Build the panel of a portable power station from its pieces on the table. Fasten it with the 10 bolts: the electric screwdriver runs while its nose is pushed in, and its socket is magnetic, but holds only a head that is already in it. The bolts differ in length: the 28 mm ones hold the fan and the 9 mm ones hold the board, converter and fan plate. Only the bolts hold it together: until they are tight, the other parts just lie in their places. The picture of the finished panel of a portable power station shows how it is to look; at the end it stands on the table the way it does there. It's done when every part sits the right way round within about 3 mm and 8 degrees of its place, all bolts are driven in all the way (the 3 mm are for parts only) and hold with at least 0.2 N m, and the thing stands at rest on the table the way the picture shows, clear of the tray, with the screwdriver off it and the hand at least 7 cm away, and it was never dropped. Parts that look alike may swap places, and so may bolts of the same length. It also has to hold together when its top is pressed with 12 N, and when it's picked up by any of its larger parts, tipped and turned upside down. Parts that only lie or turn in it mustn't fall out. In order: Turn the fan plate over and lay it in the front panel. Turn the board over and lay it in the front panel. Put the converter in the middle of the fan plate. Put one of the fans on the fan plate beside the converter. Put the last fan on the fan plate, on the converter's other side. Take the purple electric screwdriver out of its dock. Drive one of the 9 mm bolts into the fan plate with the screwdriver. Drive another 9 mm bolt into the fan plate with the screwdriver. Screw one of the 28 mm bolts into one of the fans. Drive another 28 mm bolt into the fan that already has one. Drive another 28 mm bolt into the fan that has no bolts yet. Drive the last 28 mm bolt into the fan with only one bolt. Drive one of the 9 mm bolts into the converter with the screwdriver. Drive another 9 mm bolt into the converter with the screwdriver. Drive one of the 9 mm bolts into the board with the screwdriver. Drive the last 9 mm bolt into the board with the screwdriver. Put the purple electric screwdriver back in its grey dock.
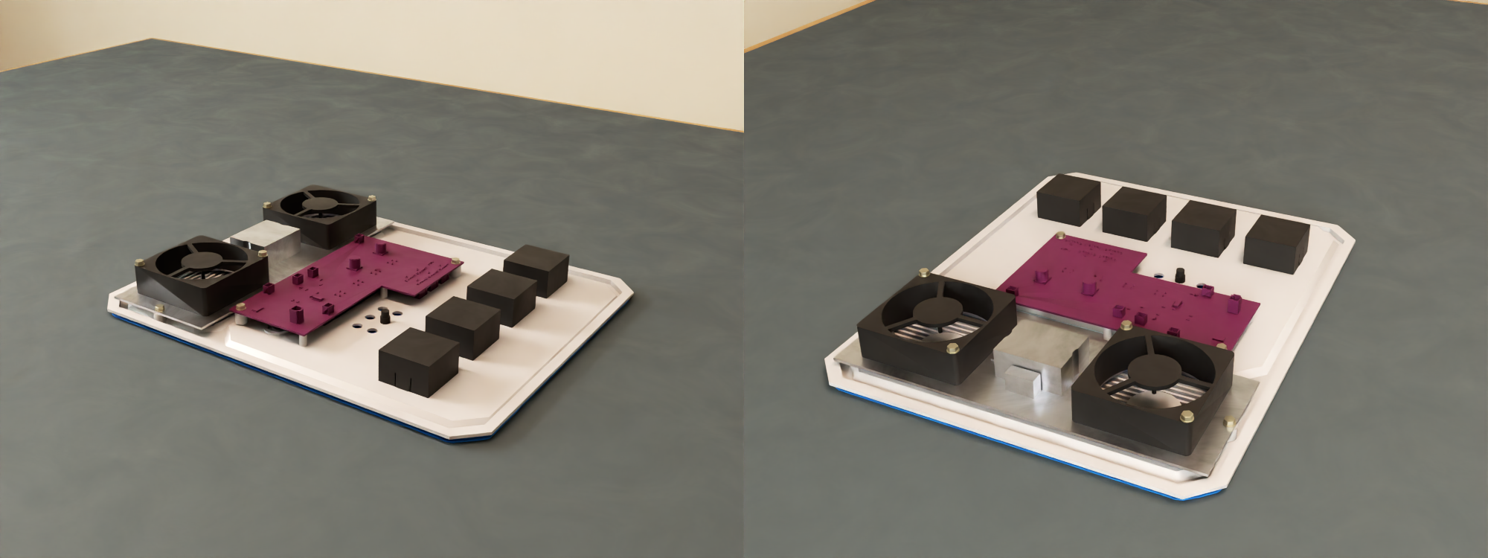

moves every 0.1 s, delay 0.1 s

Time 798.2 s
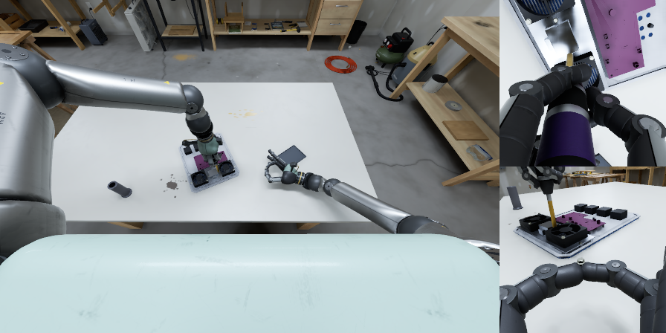C561 R520671342407503535535501594000t500492628i523584643m500505631r477579645e612615259 L463655349503600507502493600024t500508644i523498647m500467646r477510640e405544315 E500560

L500499496
L501498496
L500498499
L499498501
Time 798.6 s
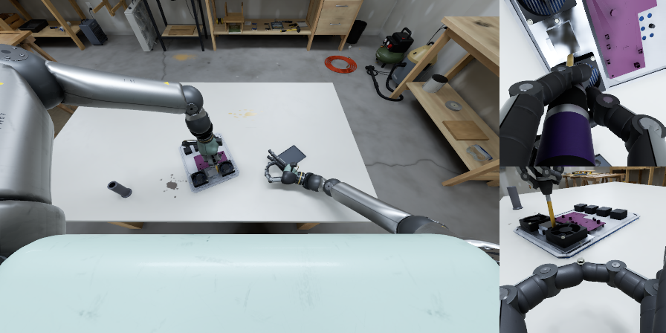C561 R520671342407503535535501594000t500492628i523584643m500505631r477579645e612615259 L463655348503600507502493600024t500509644i523498647m500467646r477510640e405544315 E500560

L500500500
L500500500
hold
hold
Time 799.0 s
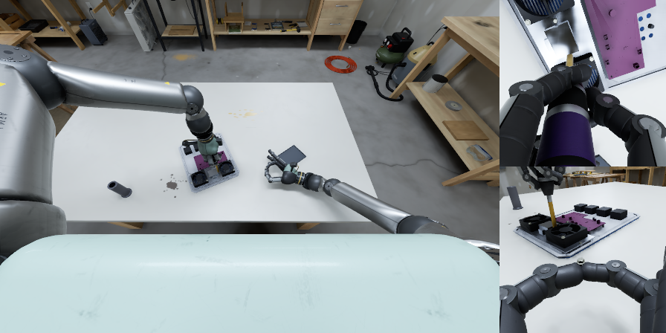C561 R520671342407503535535501594000t500492628i523584643m500505631r477579645e612615259 L463656349503600506502493600024t500508644i523498647m500467646r477510640e405545315 E500560

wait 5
Rt500505496
hold
L500500498
L500502498
L500504499
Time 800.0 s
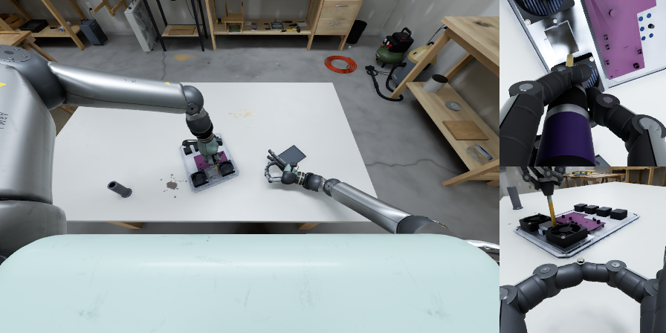C561 R520671342407503535535501594000t500492628i523584643m500505631r477579645e612615259 L464657348503600507502493600024t500508644i523498647m500467646r477510640e406545315 E500560

L500505499
hold
hold
L499503499
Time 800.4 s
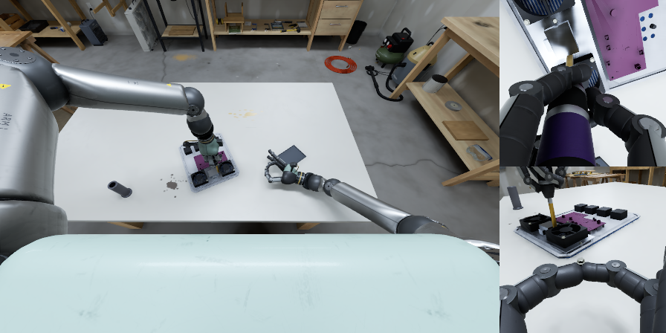C561 R520671343407503535535501594000t500492628i523584643m500505631r477579645e611615260 L464657349503600506502493600024t500508644i523498647m500467646r477510640e406546315 E500560

hold
hold
hold
hold
